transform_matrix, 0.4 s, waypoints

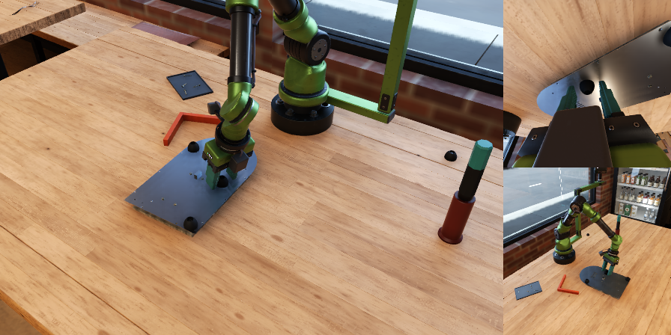R 363 10 45, -8 -30 -95, 96 -28 1, 44. Camera 968 527 720, -63 -45 -63, -58 81 0
matrix: 0.268 0.960 -0.079 0.363 0.911 -0.279 -0.303 0.010 -0.313 0.009 -0.950 0.045; gripper: 0.044

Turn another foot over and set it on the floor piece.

matrix: 0.277 0.961 -0.009 0.363 0.961 -0.277 -0.024 0.010 -0.026 -0.001 -1.000 0.041
